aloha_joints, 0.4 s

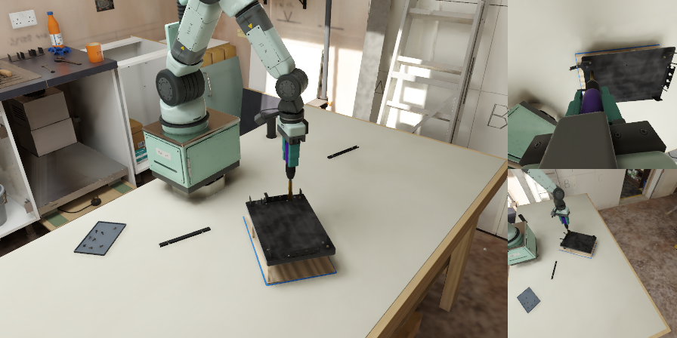R joints 3 26 13 122 -10 34 -41, 391 26 221, -1 -1 -100, 85 -52 0, 34. Camera 1074 -875 838, -59 64 -50, 75 66 -3
[0.050, 0.447, 0.231, 2.127, -0.178, 0.596, -0.707, 0.37]

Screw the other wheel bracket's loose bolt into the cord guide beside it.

[0.054, 0.430, 0.236, 2.125, -0.173, 0.614, -0.711, 0.26]
